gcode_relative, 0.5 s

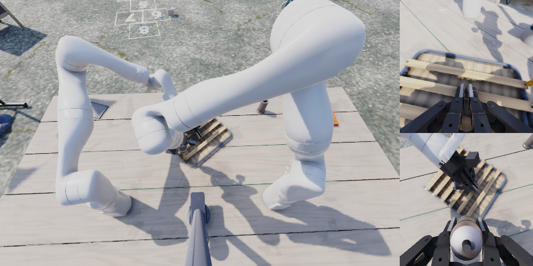R 249 56 208, 42 -12 -90, -27 -96 0, 38. L 373 -9 49, -53 -53 -66, -76 65 8, 6. Camera -92 -3 811, 52 -2 -85, -4 -100 0

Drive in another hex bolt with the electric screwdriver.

T1 G91 G1 X-2.1 Y-0.7 Z-3.1 A0.0 B0.0 C0.0 S27.8
T2 G91 G1 X0.0 Y0.0 Z0.0 A0.0 B0.0 C0.0 S8.4
